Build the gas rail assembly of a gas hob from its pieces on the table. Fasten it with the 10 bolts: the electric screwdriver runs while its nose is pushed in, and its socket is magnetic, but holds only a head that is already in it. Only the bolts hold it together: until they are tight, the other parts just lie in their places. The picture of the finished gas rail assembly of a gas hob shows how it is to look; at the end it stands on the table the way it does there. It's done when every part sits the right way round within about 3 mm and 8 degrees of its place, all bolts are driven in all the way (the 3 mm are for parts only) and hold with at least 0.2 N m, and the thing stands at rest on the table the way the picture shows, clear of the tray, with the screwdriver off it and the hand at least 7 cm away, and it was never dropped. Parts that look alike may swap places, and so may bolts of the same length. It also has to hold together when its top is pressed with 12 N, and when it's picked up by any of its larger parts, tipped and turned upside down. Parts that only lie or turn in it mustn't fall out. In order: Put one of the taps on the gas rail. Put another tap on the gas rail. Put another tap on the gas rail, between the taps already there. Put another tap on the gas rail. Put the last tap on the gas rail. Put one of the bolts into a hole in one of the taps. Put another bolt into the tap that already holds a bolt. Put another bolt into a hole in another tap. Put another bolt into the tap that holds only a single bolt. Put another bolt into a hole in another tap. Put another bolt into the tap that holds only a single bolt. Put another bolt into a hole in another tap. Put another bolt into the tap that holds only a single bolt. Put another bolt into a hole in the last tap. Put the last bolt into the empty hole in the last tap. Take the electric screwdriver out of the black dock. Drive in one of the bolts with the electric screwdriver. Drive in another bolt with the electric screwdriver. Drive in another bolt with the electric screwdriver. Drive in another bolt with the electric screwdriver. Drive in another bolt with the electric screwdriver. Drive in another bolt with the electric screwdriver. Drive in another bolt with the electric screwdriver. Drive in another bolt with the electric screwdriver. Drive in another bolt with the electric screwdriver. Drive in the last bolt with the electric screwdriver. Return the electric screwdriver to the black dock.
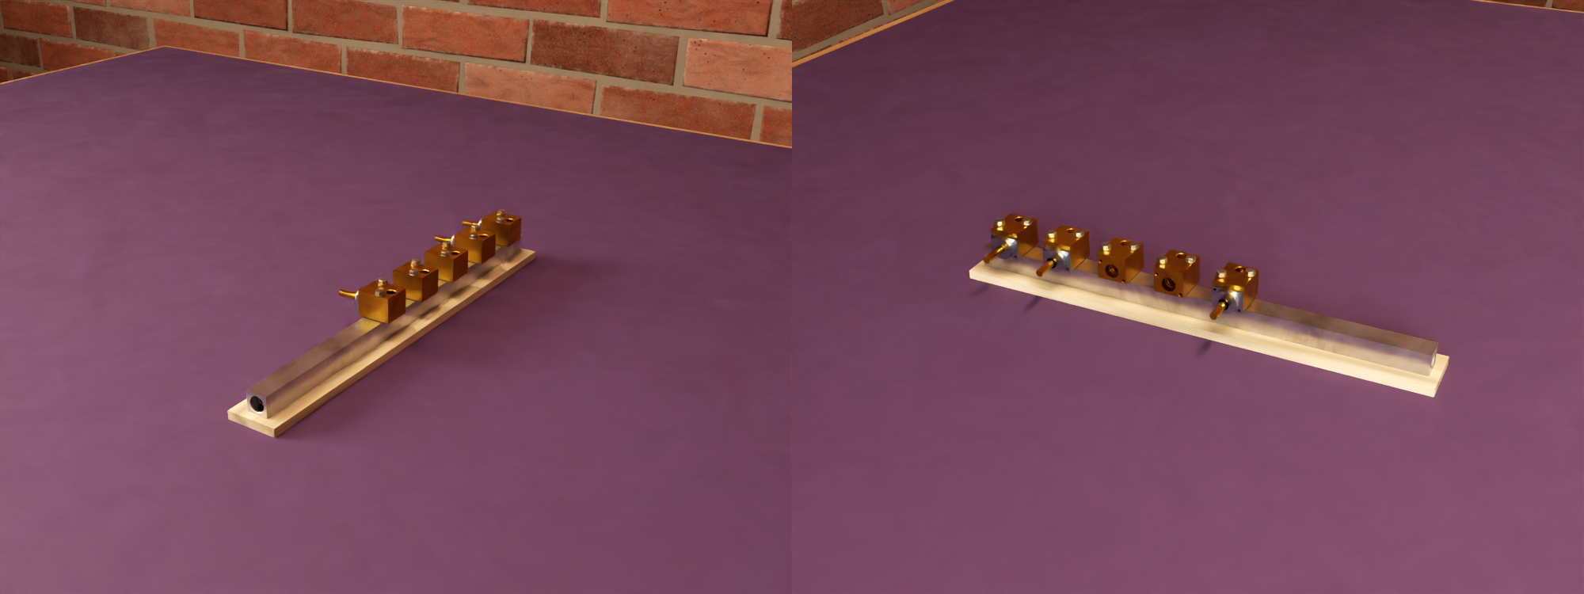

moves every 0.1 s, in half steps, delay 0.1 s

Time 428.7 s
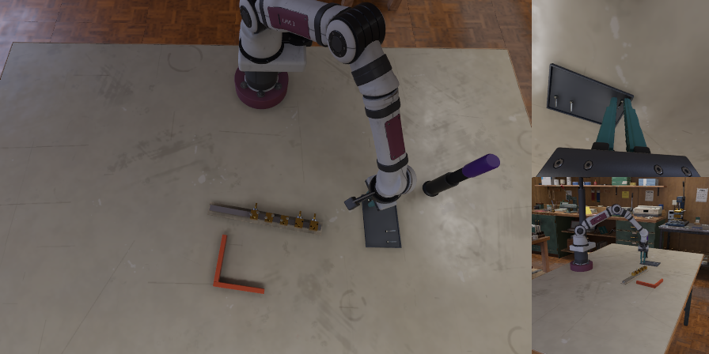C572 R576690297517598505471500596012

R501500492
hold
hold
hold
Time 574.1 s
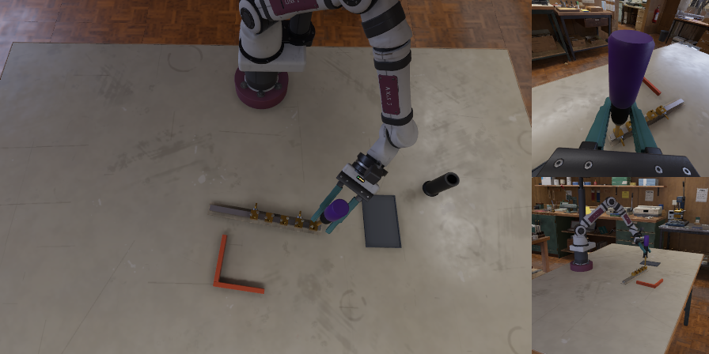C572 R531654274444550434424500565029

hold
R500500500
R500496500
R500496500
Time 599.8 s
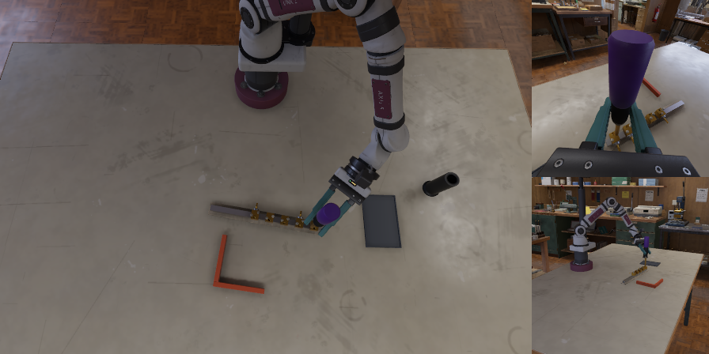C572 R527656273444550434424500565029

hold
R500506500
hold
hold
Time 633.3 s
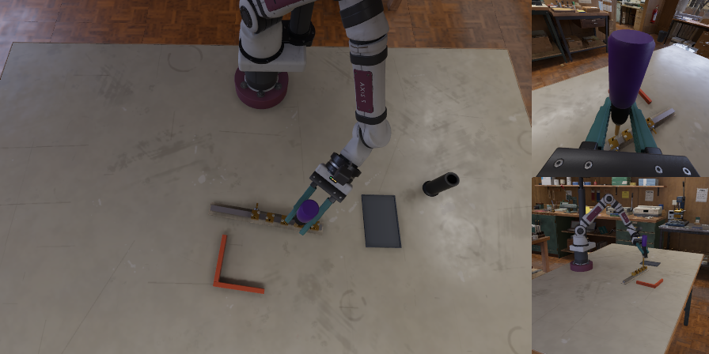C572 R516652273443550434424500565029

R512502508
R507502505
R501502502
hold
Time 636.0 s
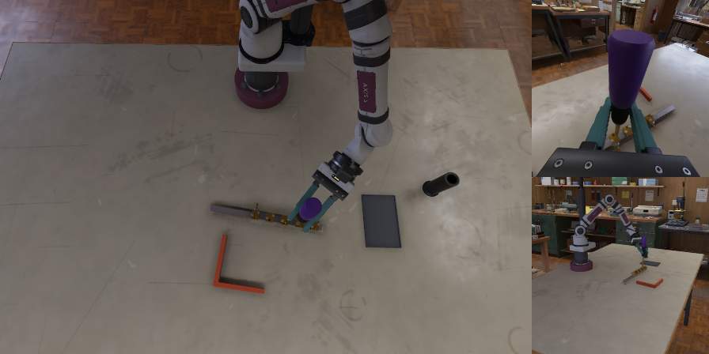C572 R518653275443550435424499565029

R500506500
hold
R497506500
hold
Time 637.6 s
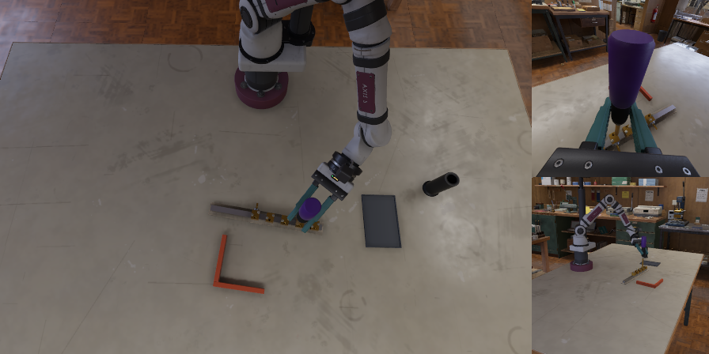C572 R517654275443550434424500565029

hold
hold
hold
hold
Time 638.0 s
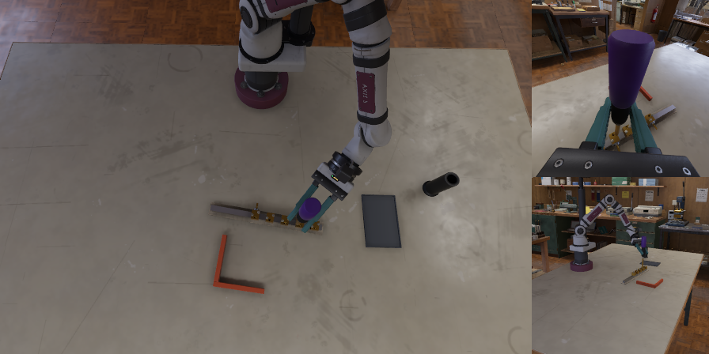C572 R517654275443550434424500565029

hold
hold
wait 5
R500502500
R499506498
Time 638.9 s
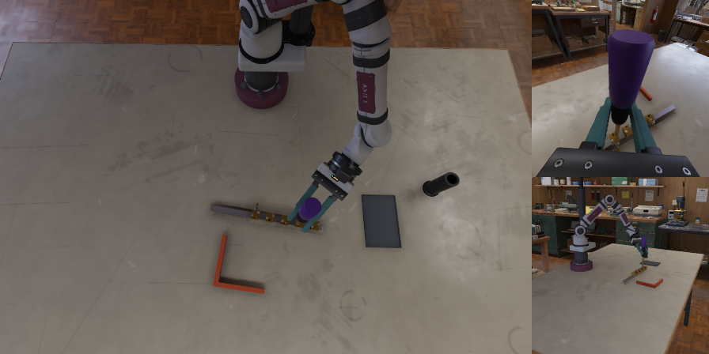C572 R517654275443550434424500565029

R499510498
hold
R500506500
hold
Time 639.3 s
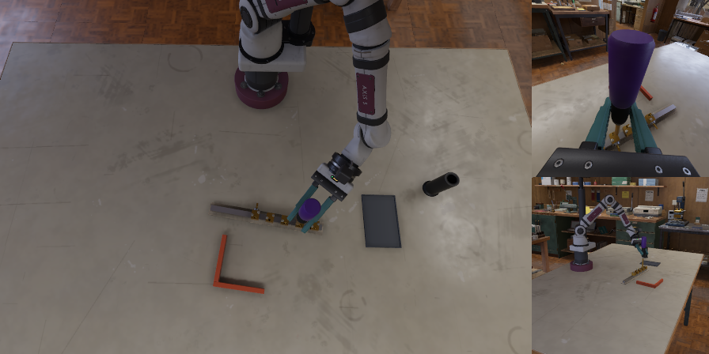C572 R517655275443550435424499565029

hold
R497506500
hold
hold
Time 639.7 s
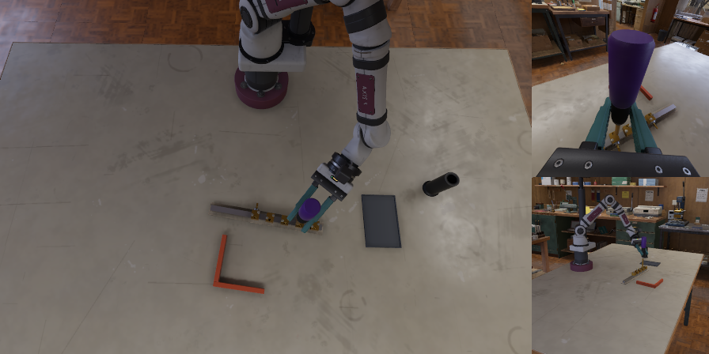C572 R517655275444550435424500565029

hold
hold
hold
hold
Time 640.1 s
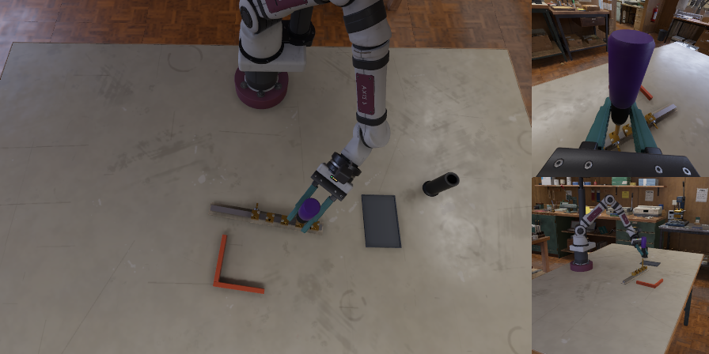C572 R517655275444550435424500565029

R500506500
hold
hold
hold
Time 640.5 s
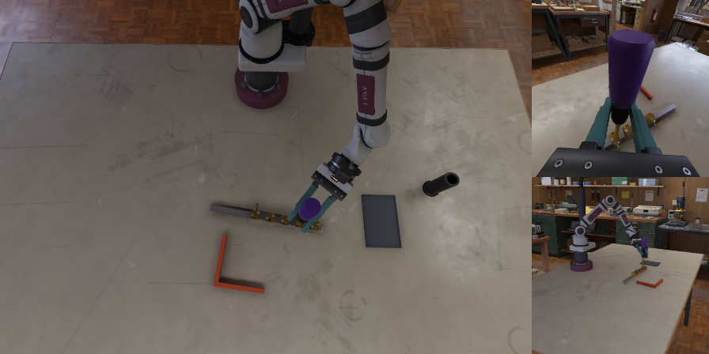C572 R517655275443550434424500565029

hold
hold
hold
R499506498
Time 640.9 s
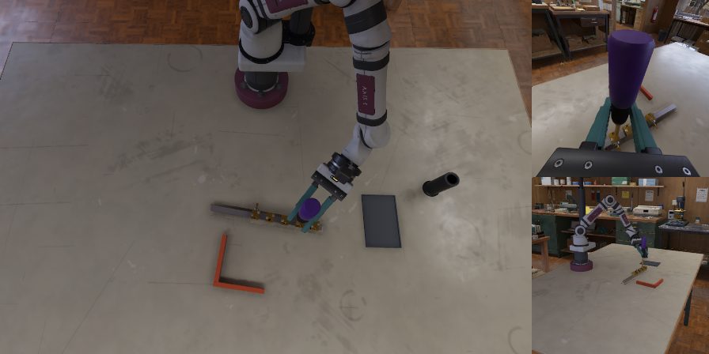C572 R517655275443550434424500565029

hold
hold
hold
hold
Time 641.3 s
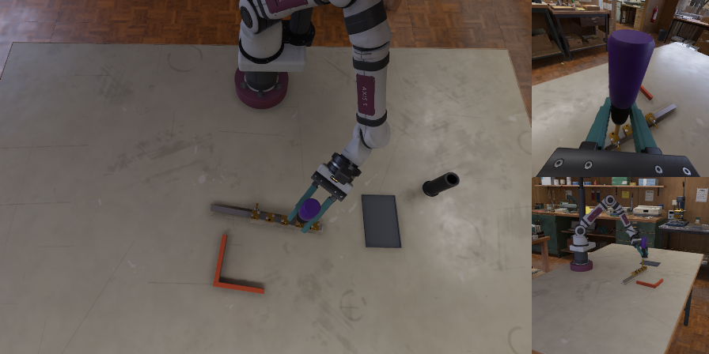C572 R517655275443550435424499565029

hold
hold
hold
R497506500
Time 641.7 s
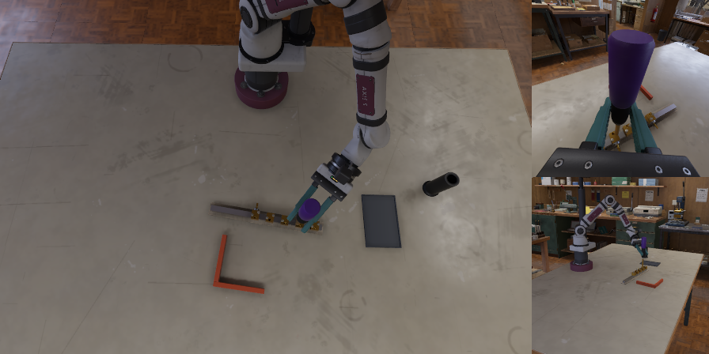C572 R517656275443550435424500565029

hold
hold
hold
hold
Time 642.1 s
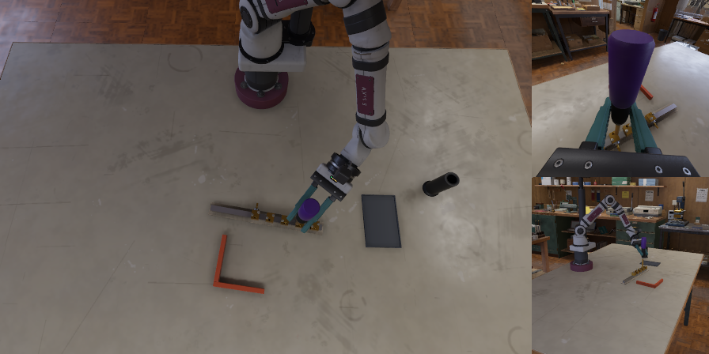C572 R517656275444550435424500565029

hold
hold
R500506500
hold
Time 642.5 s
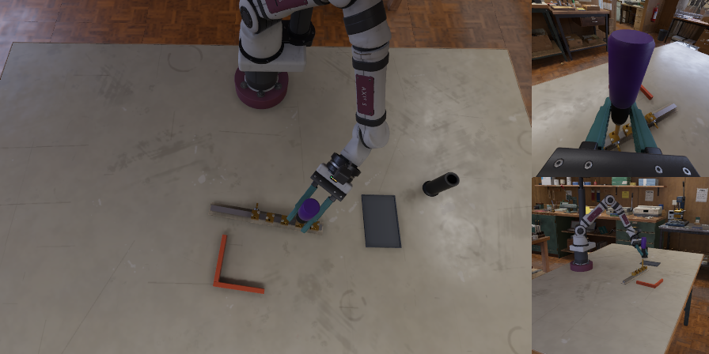C572 R517656275444550435424500565029

hold
R497506500
hold
hold
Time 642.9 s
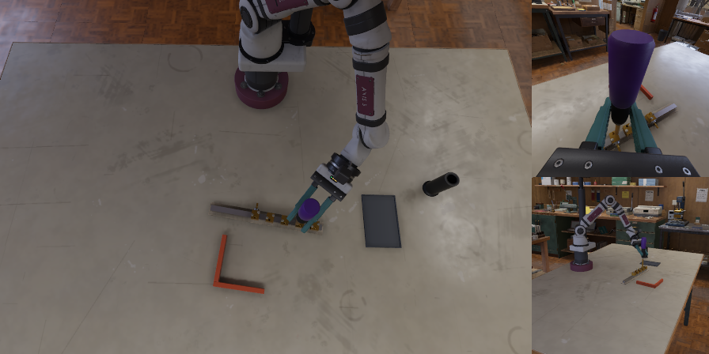C572 R517656275444550434424500565029

hold
hold
hold
R497504500500500500500
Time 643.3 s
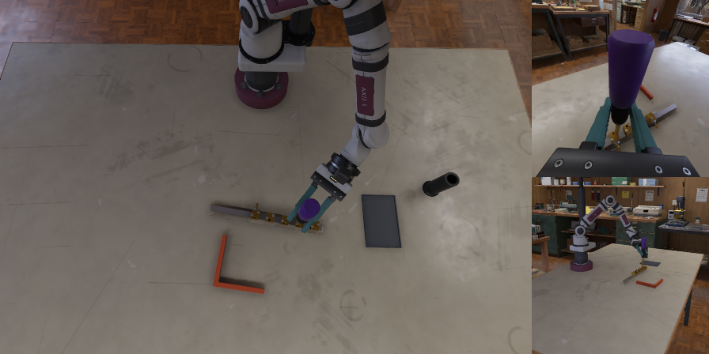C572 R517656275444550434424500564029

hold
hold
hold
hold
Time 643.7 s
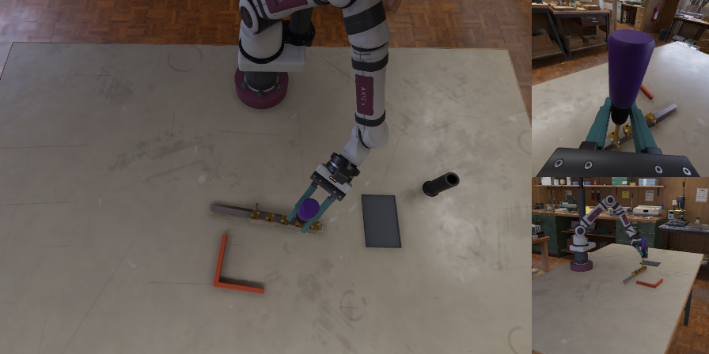C572 R517656275444551434424500565029

hold
hold
hold
hold
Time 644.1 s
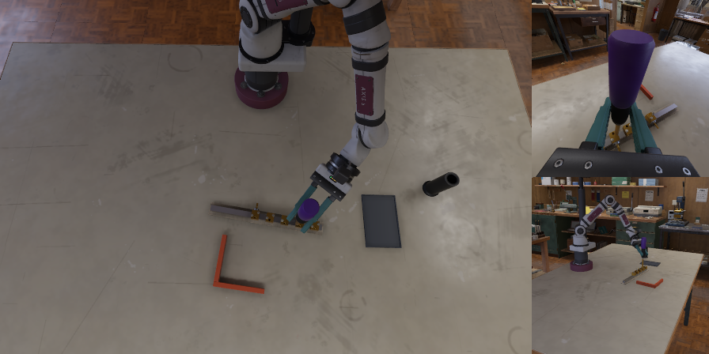C572 R517656275444551434424500565029

hold
hold
hold
R500504500500500500500
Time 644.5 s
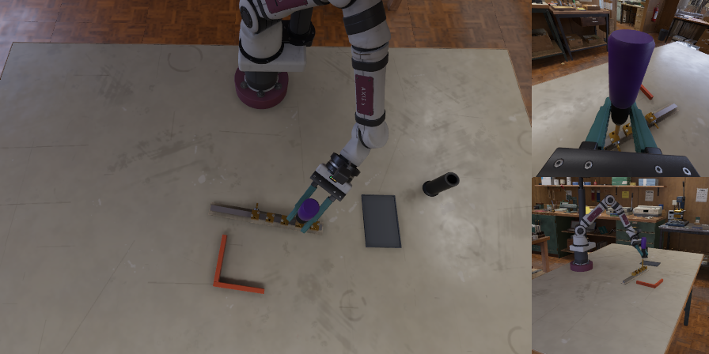C572 R517656275444551434424500565029

R496500501500500497500
R491496502498500491500
R480498504496500480500
R470504504495500471500
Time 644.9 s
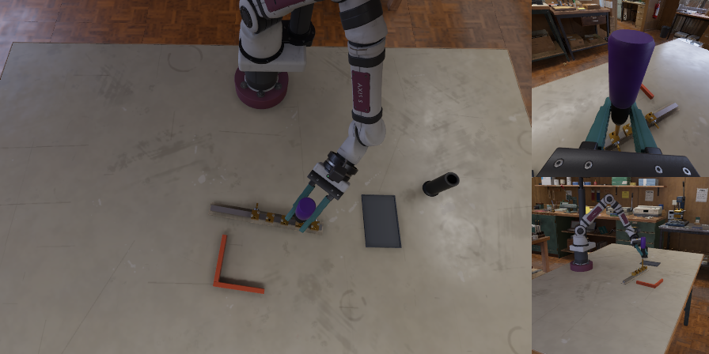C572 R516655275447553433424505564029

R467506504495500468500
R467506506495502471500
R468508505494504474500
R472508507497502477500
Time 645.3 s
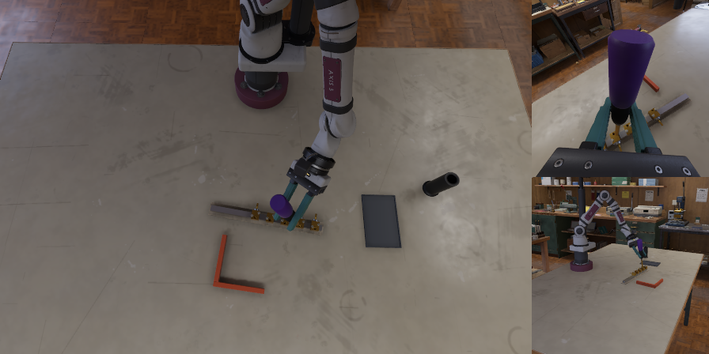C572 R510657276462561431427527563029

R483502504498502488500
R494496502
R501490502
R506486501499500506500
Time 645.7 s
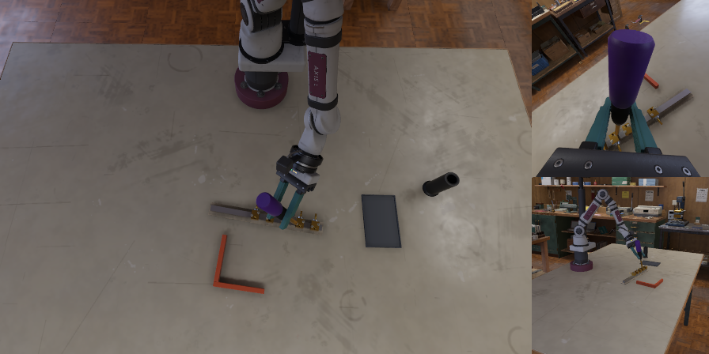C572 R507658277467563430431534564029

R511478501500498523500
R517470502503498542500
R520476499508500548500
R517486496511502545500
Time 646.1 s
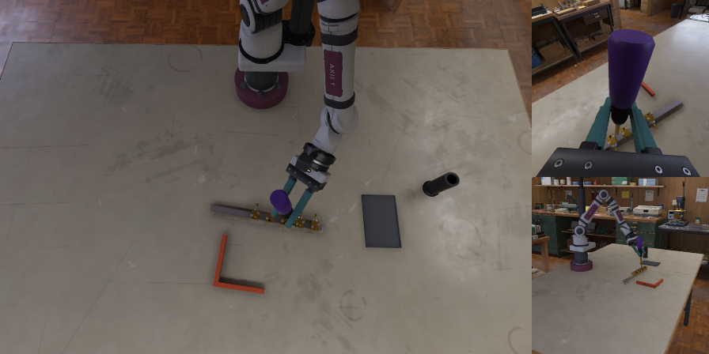C572 R509653277455556431425517563029

R506494498508502529500
R497498500504500512500
R496498501503500503500
hold
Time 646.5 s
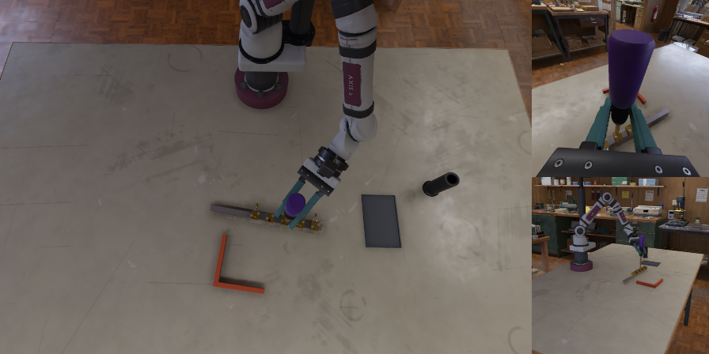C572 R510652277444551434424500565029

hold
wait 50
R504500502
R507502505
R508504507
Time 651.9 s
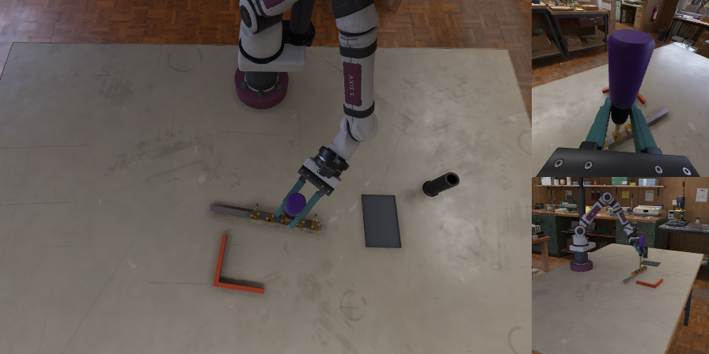C572 R510652277444551435424500565029

R505504506
hold
R500500500
R500500500
hold
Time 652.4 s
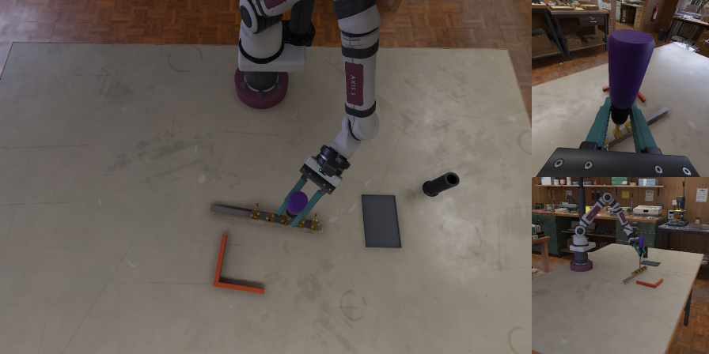C572 R511652278444551435424500565029

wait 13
R500500500
R500502500
R500502500
R500502500
R500504500
